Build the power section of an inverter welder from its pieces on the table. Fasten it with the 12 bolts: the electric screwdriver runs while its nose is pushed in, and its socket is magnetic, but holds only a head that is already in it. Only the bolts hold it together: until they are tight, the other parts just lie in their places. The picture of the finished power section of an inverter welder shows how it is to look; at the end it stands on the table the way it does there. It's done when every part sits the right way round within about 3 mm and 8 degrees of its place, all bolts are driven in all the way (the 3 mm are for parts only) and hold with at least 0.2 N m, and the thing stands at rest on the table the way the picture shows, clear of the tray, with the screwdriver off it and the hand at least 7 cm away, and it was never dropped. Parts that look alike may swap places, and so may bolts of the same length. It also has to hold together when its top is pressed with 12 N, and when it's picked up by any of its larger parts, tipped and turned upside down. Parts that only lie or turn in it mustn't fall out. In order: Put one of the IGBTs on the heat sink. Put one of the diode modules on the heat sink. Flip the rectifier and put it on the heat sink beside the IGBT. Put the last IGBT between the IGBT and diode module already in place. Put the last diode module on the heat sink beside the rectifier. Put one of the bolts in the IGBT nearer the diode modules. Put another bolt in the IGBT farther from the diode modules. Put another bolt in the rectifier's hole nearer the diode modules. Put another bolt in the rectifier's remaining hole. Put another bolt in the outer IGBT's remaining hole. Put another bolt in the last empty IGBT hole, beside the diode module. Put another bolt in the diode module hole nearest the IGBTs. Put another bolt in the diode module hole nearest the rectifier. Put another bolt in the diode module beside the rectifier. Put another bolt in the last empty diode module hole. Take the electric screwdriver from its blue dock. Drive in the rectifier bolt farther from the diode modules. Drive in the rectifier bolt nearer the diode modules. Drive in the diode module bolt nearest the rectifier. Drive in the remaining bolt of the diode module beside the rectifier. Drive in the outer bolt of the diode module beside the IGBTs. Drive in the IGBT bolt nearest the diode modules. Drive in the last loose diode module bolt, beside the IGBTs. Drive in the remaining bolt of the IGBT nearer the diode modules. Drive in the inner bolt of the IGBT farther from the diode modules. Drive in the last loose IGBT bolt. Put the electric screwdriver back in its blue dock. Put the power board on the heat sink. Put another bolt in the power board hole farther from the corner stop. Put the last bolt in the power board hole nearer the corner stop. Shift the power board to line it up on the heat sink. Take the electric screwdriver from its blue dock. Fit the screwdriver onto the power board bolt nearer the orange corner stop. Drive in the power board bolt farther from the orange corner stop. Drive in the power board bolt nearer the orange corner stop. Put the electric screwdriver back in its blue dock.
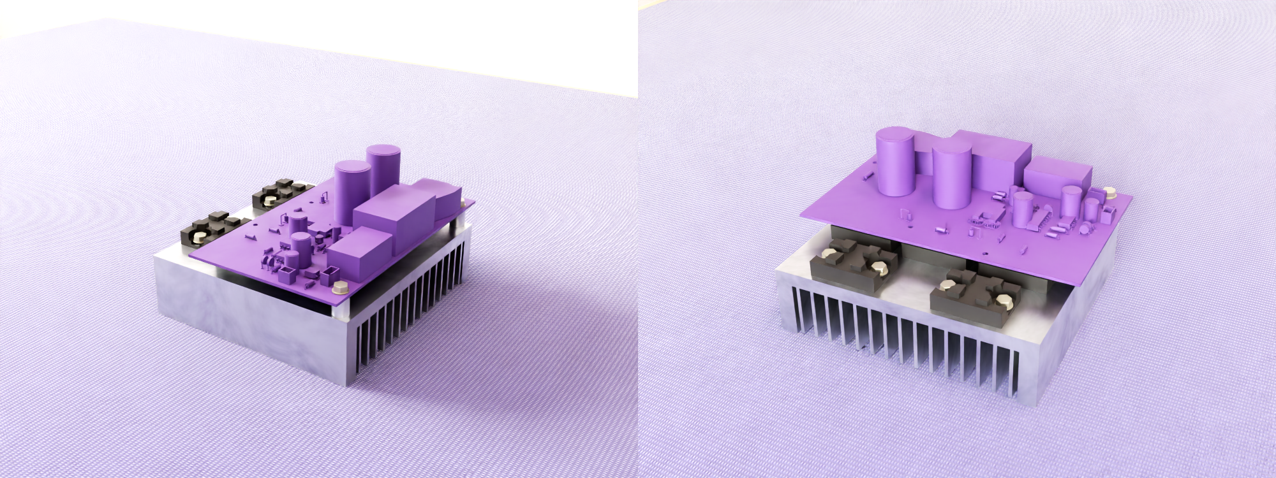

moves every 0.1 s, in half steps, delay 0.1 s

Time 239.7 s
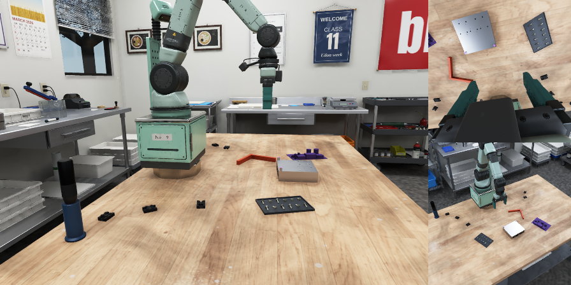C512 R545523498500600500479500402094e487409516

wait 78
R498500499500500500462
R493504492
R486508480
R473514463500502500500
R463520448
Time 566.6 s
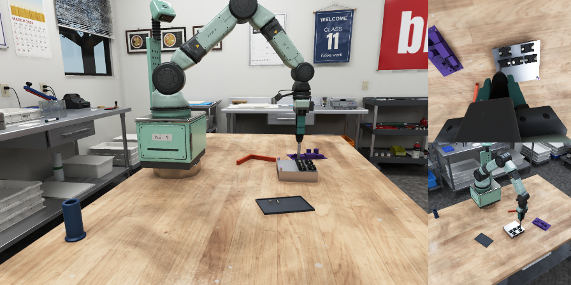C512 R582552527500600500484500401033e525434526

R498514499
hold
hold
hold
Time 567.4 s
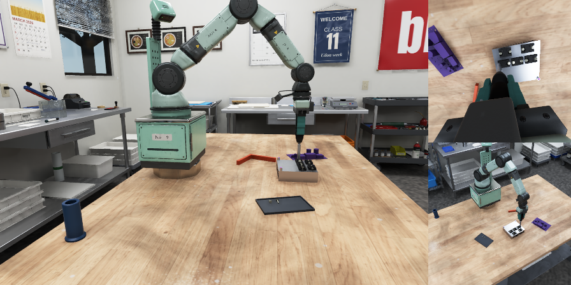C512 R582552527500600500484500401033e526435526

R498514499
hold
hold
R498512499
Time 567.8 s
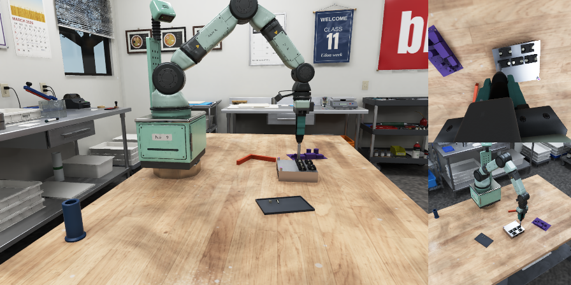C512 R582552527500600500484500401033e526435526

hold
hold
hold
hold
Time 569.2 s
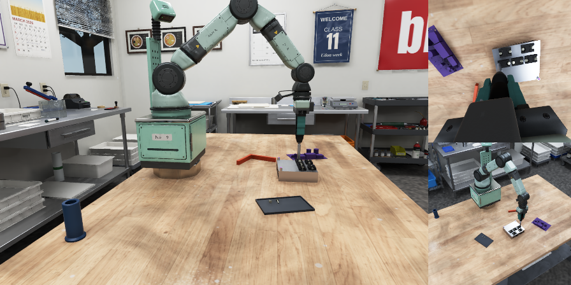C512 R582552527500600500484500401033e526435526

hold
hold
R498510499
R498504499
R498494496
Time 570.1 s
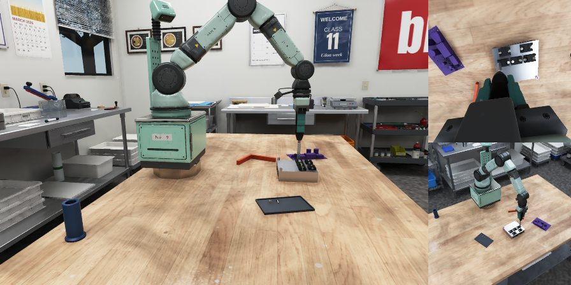C512 R582549526500600501484501401033e524433525

R493492452
R493500452
R494502466
R498504480
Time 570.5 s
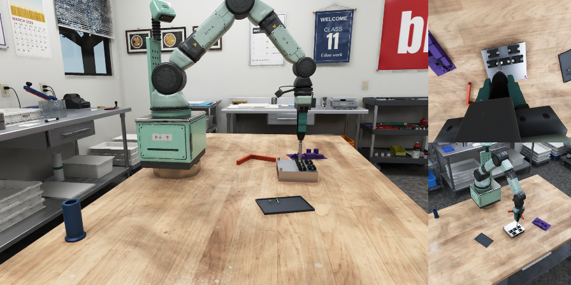C512 R581548516500600500484500401033e523431521

R500506493
R500506496
R500506500
R500506500
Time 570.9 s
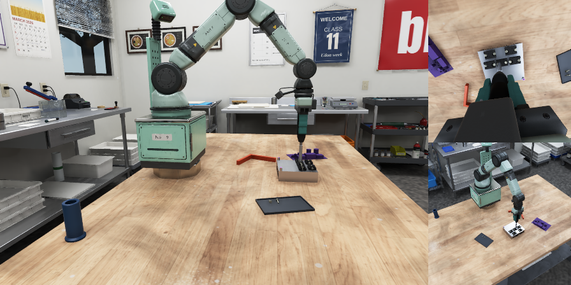C512 R580549514500600500484500401033e523432519

R499506502
R498504503
R499504506
R499504506
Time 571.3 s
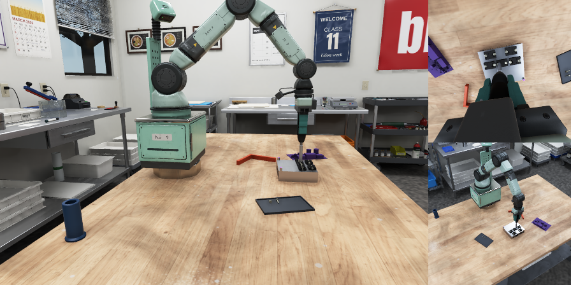C512 R581549515501600500484500401033e523432519

R499506506
hold
R498510503
R499512502
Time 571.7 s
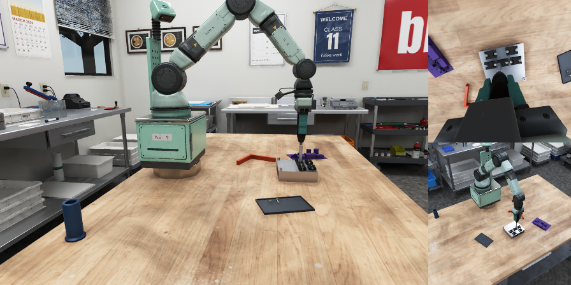C512 R581549515500600500484500401033e523432520

R499512502
R500510500
hold
hold
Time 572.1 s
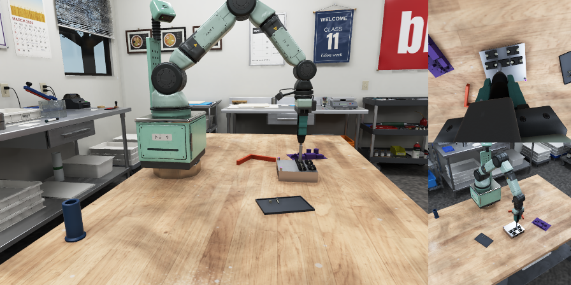C512 R581550516501600501484501401033e524433520

R498506499
R498506499
hold
hold
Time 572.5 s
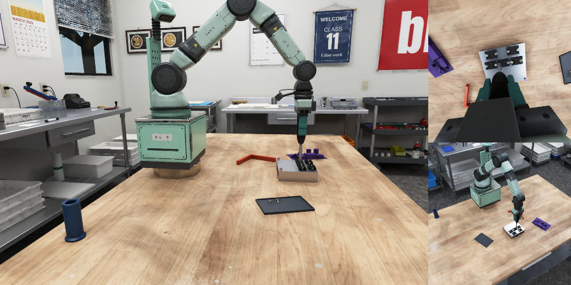C512 R581550516500600501484501401033e524433520

hold
R498508499
R498510499
R498512499
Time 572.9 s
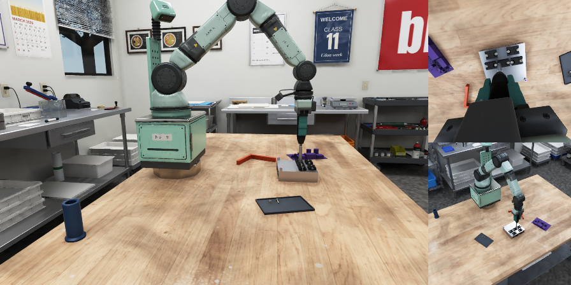C512 R581551516500600501484501401033e524433520

hold
hold
R498510499
R498512499
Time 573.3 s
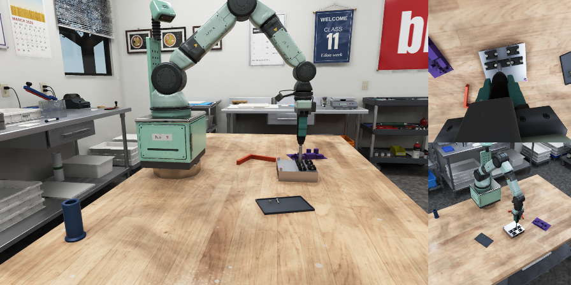C512 R581551516500600500484501401033e524433520

hold
hold
R498512499
hold
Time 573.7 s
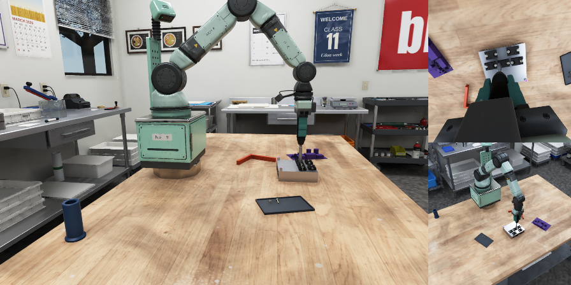C512 R581552516500600500484501401033e524434520

R498512499
hold
R498512499
hold
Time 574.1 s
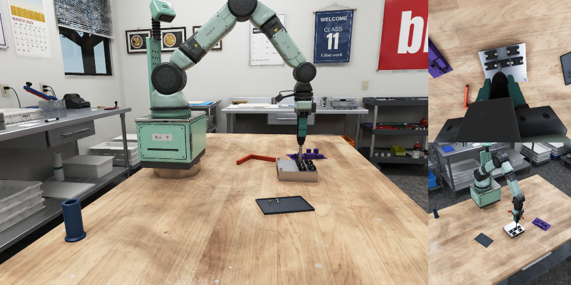C512 R581552516500600500484500401033e525434520

R498512499
hold
R498512499
hold
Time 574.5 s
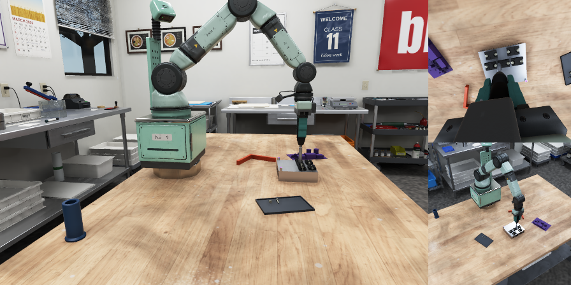C512 R581552516500600500484500401033e525434520

R498512499
hold
R498514499
hold
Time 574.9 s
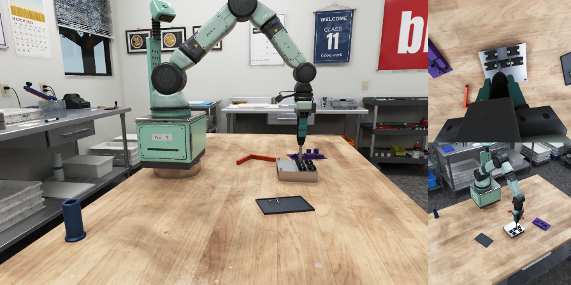C512 R581552516500600500484500401033e525434520

hold
hold
hold
hold
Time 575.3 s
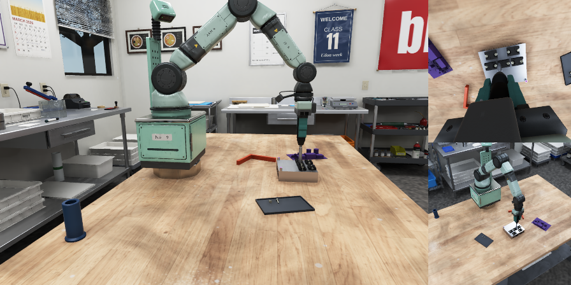C512 R581552516500600500484500401033e525434520

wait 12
R498512499
R498508499
R498500499
R498488499
R499482502
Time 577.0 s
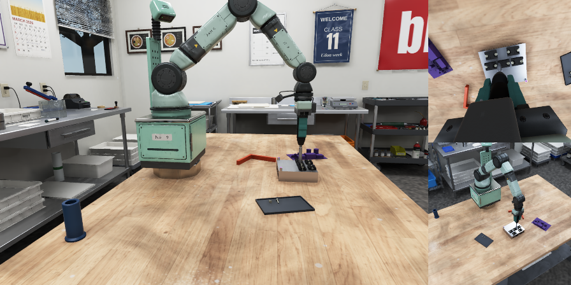C512 R581552516500600500484500401033e525434520

R500480507
R501480510
R504490509
R503500506
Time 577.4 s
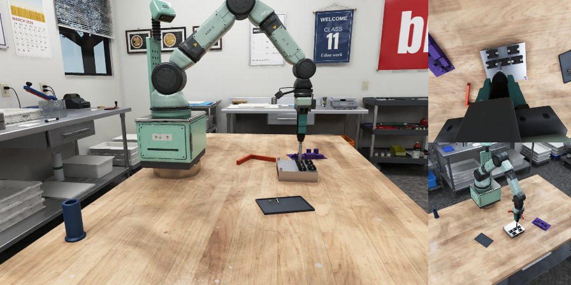C512 R581549516500600500484500401033e523432521

R501504505
R501506503
R500506500
R500508500
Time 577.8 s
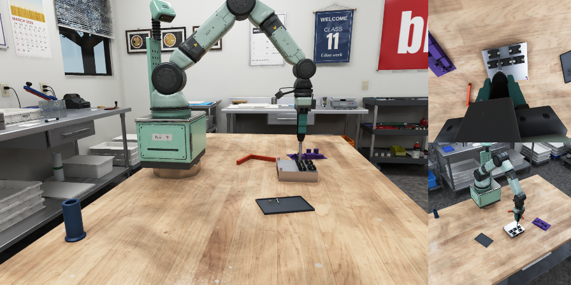C512 R581549518500600500484500401033e523432521

R501508503
R499506506
R499504506
R499502506
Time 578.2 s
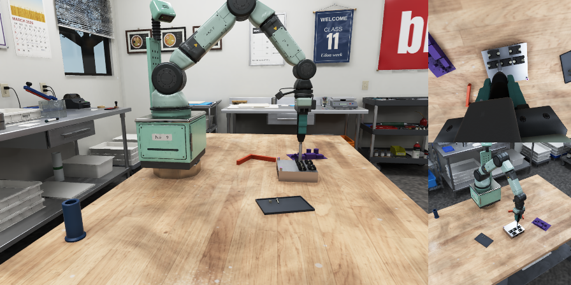C512 R581549518500600499484499401033e524433522

R503502506
R500504504
R501508503
R499512502
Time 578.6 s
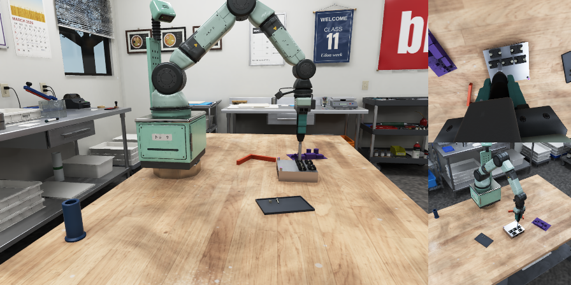C512 R581549519500600500484500401033e524433522

R500514500
R498512499
hold
hold
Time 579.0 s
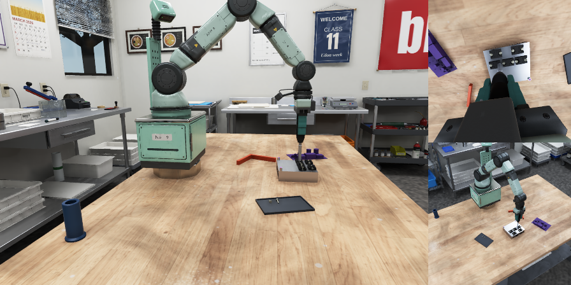C512 R581550519500600500484500401033e524433522

hold
hold
hold
hold
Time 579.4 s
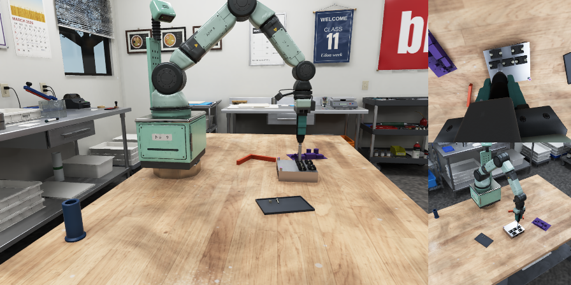C512 R581550519500600500484500401033e524433522

R498508499
R498510499
R498510499
R498510499
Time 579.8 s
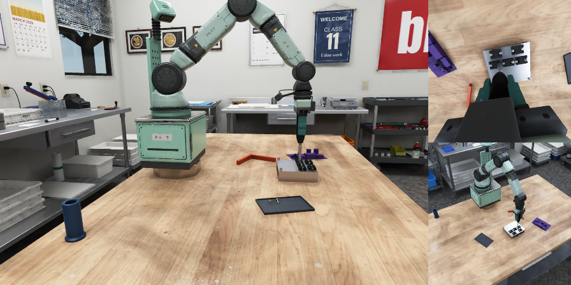C512 R581551519500600500484500401033e524433522

R498510499
R498512499
hold
hold
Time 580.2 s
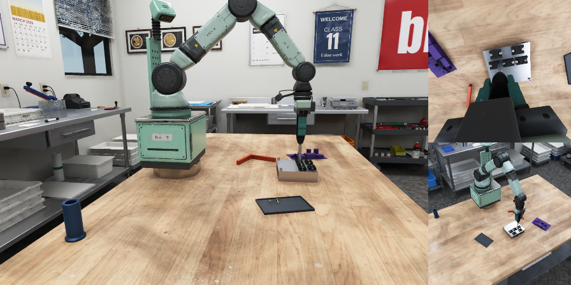C512 R581551519500600500484500401033e525434522

R498512499
hold
hold
R497512498
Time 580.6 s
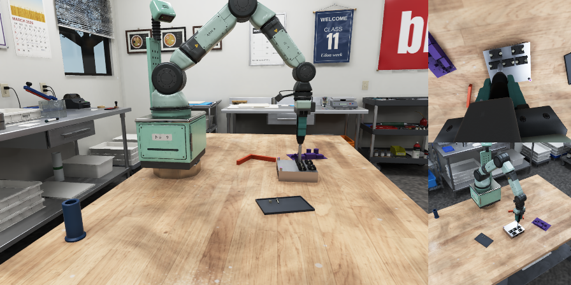C512 R581552519500600500484500401033e525434522

hold
R498512499
R498512499
hold
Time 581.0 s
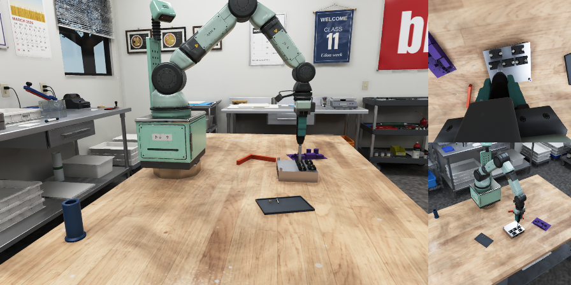C512 R581552519500600500484500401033e525434522

R497512498
hold
R498512499
R498514499
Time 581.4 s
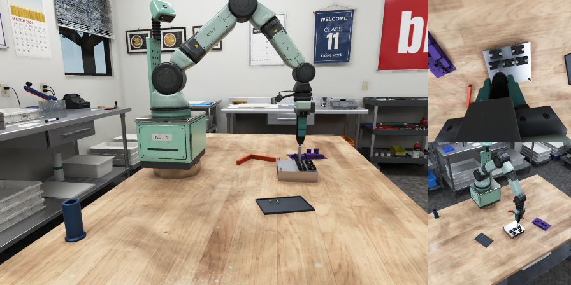C512 R581552519500600500484500401033e525434522

hold
hold
hold
hold
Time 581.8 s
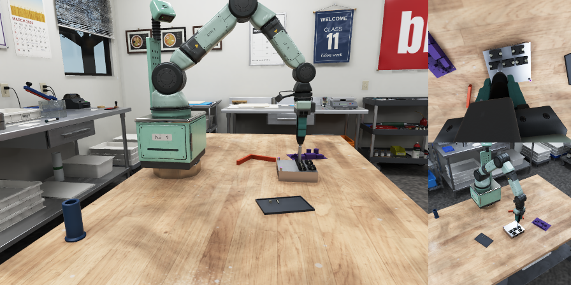C512 R581552519500600500484500401033e525434522

hold
hold
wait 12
R497510498
R497504498
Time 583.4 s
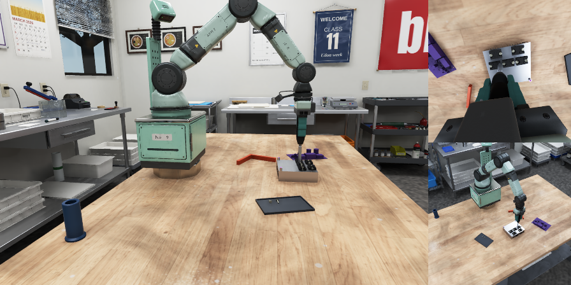C512 R581552519500600500484500401033e525434522

R498492496
R499480495
R496478484
R496476467
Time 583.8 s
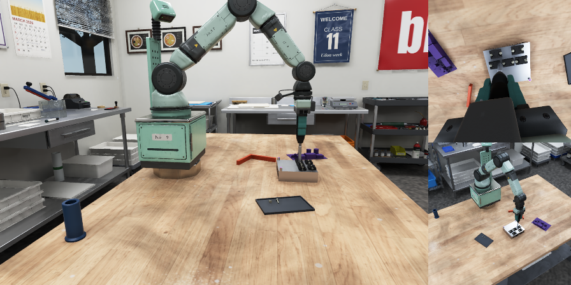C512 R581551519501600501484501401033e524433521

R495486458
R493496452
R494502459
R496504475
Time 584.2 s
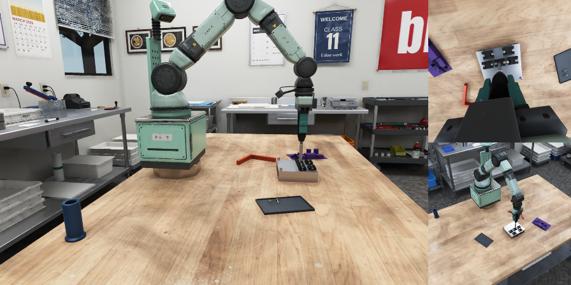C512 R580548511500600500484500401033e522431518

R499504490
R499504497
R500506500
R500506500
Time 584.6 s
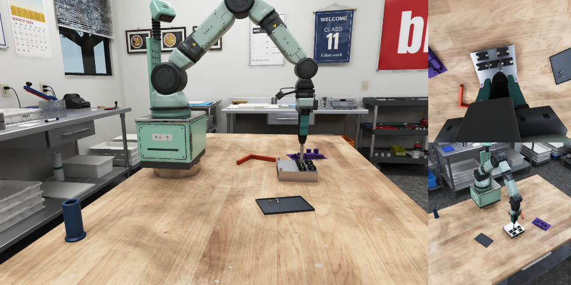C512 R579549508500600500484500401033e523432516

R498506499
R497506501
hold
hold
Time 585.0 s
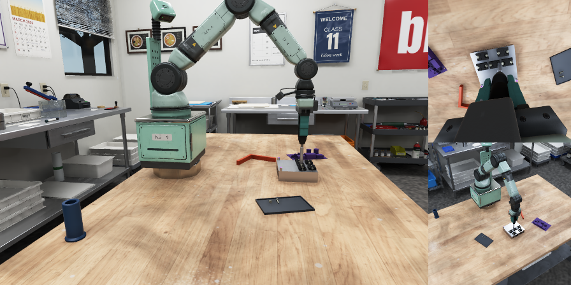C512 R579549508500600500484500401033e523432515

hold
hold
R499506502
R499510502
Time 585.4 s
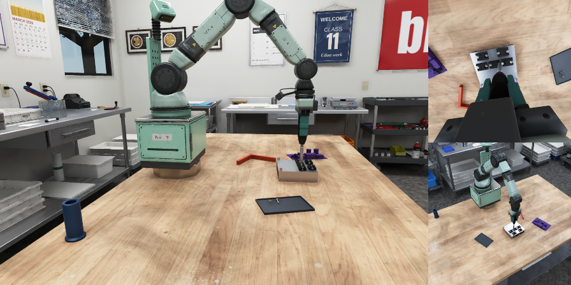C512 R579549508500600500484500401033e523432516

R499512502
R498512499
hold
hold
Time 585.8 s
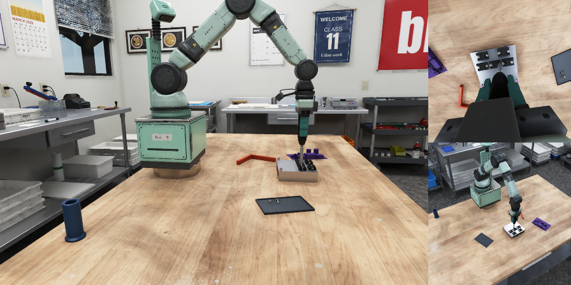C512 R580550508500600501484501401033e523433515

hold
R498506499
hold
hold
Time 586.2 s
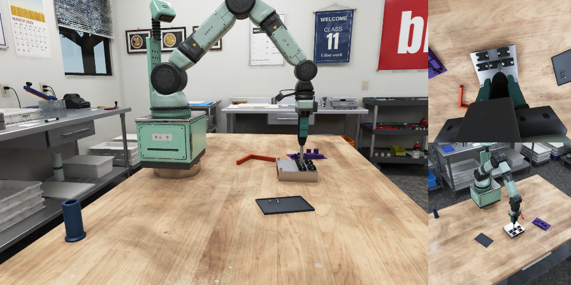C512 R579550508500600501484501401033e523433515

hold
R498508499
R498510499
R498510499
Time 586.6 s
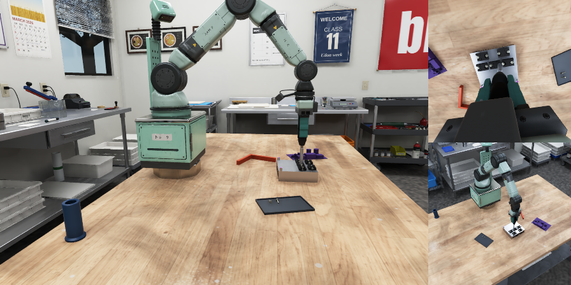C512 R579551508500600501484501401033e523433515

R498510499
R498510499
R498510499
R498512499
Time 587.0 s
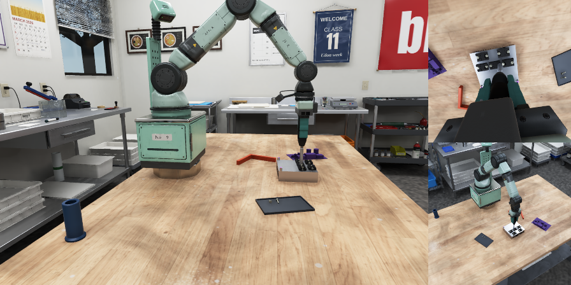C512 R579551508500600500484500401033e524433515

hold
hold
hold
R498512499
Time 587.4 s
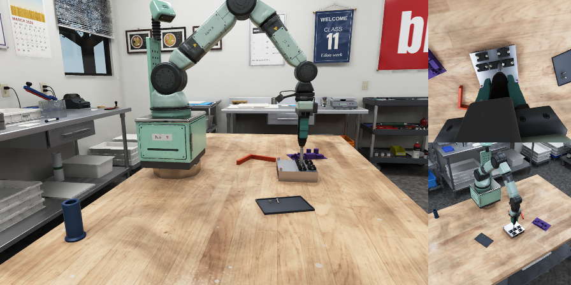C512 R579551508500600500484501401033e524433515

hold
hold
R497512498
hold
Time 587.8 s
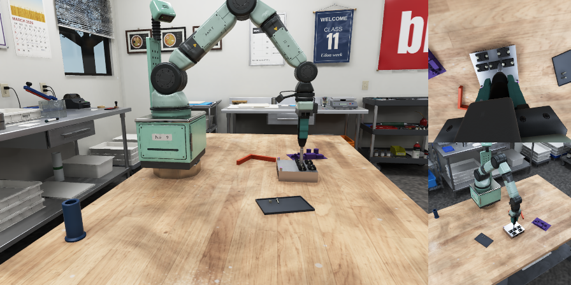C512 R579552508500600500484500401033e524434515

R498512499
R498512499
hold
hold
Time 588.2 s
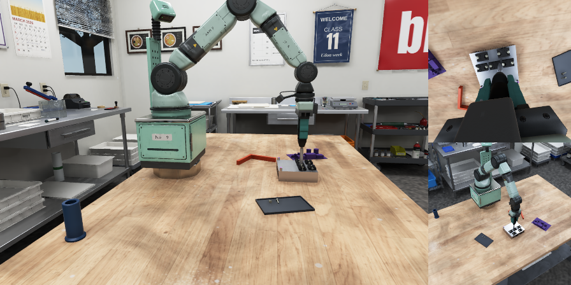C512 R579552508500600501484501401033e524434515

R498512499
hold
R498512499
hold
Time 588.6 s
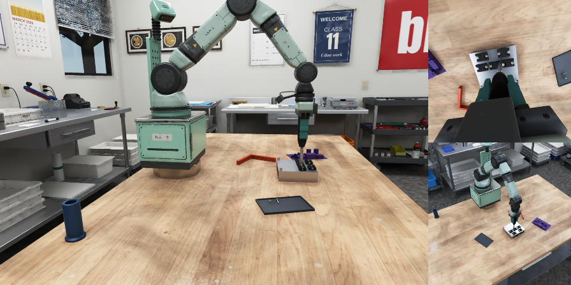C512 R580552508500600500485500401033e524434515

hold
R497514498
hold
R497512498
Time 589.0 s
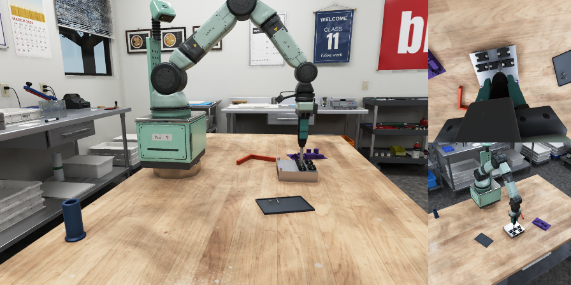C512 R579552508500600501484501401033e524434515

hold
hold
hold
hold
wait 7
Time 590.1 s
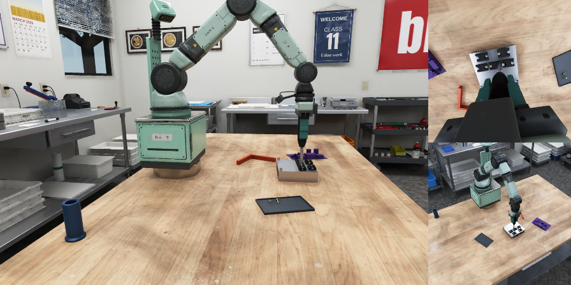C512 R579552508500600501484501401033e524434515

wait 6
R498508499
R498500496
R498490496
R496480495
R494478490
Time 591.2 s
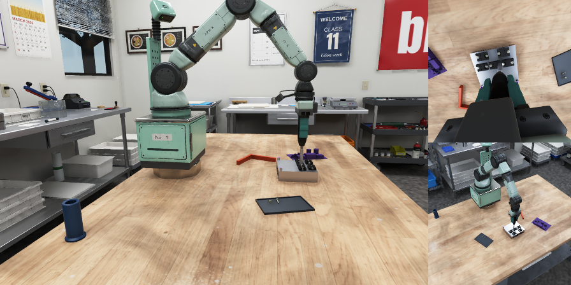C512 R579551508501600501484501401033e523433515

R495480485
R497492489
R498498492
R498502496
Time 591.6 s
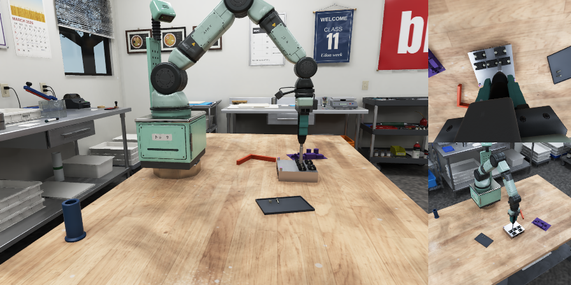C512 R578548506500600500484500401033e522431515

R498506499
R500508500
R500508500
hold
